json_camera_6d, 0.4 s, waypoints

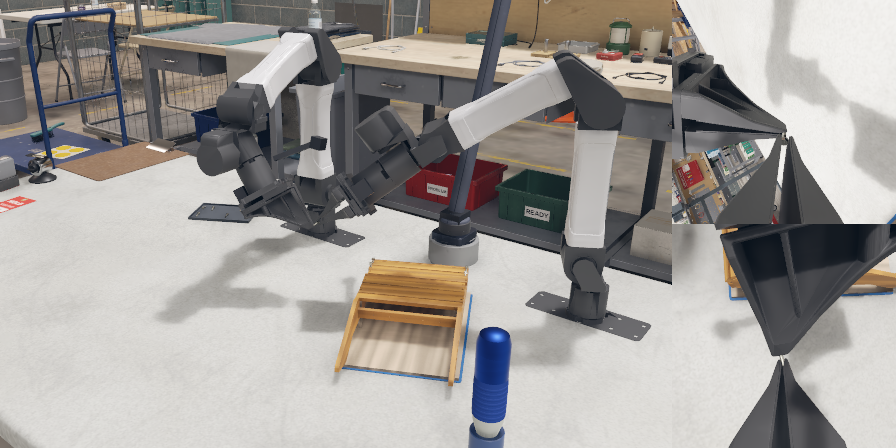R -49 -3 1263, 46 89 3, -15 11 -98, 1. L -23 -9 1258, -81 56 18, 57 82 -1, 6. Camera 618, -2 -92 -38
{"right": {"position": [-0.049, -0.003, 1.263], "rotation": [0.873, -0.451, -0.186, -0.152, 0.111, -0.982], "gripper": 0.001}, "left": {"position": [-0.023, -0.009, 1.258], "rotation": [0.155, -0.098, 0.983, 0.569, 0.822, -0.008], "gripper": 0.006}}

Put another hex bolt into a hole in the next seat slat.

{"right": {"position": [-0.049, -0.003, 1.263], "rotation": [0.873, -0.450, -0.186, -0.153, 0.110, -0.982], "gripper": 0.016}, "left": {"position": [-0.023, -0.009, 1.258], "rotation": [0.155, -0.098, 0.983, 0.569, 0.822, -0.007], "gripper": 0.002}}
